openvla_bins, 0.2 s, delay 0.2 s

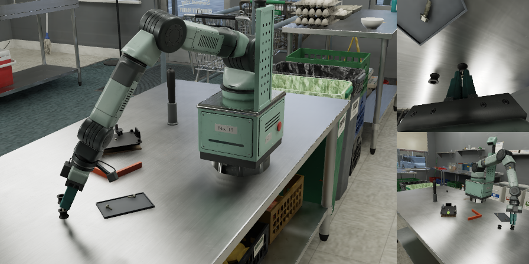R -365 197 1412, -42 86 28, 8 35 -93, 8. Camera 713, -2 -94 -35

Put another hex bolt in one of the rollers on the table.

128 129 127 128 128 128 15
